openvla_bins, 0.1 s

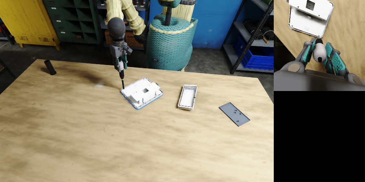R -96 -146 874, 1 69 73, -78 46 -43, 32. Base. Camera 750, -1 -68 -73

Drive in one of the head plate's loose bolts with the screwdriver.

128 128 128 128 119 118 0 128 128 128
